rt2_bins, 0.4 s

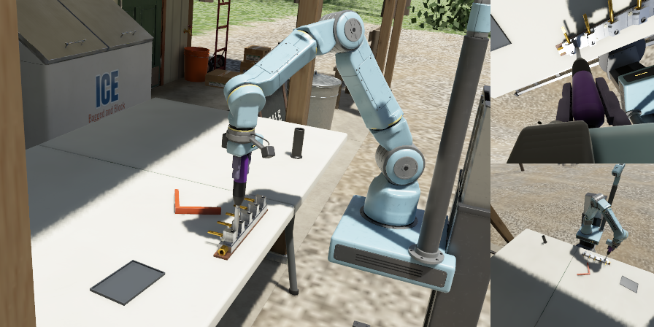R 408 358 216, 1 0 -100, -19 -98 0, 32. Base. Camera -20 1524 720, 31 -88 -36, -93 -36 9

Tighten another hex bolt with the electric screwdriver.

0 128 128 127 128 128 128 255 128 128 128
